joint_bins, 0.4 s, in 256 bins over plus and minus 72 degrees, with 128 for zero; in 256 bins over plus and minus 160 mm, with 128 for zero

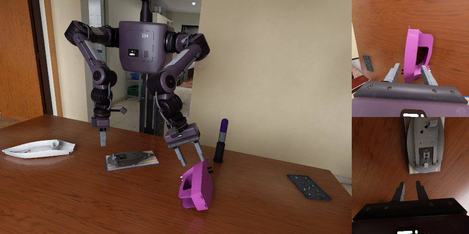R joints 91 -4 -129 69 -54 14 -141, 505 15 82, 1 -1 -100, 79 62 0, 30. L joints 88 29 -123 49 -76 -4 -61, 584 430 135, -5 46 -88, 6 -88 -47, 57. Torso joints 790. Base. Camera 1187 507 493, -92 -23 -32, -27 96 8

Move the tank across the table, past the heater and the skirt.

128 128 128 128 128 128 128 70 123 128 127 123 134 129 125 133 128 128 128 128
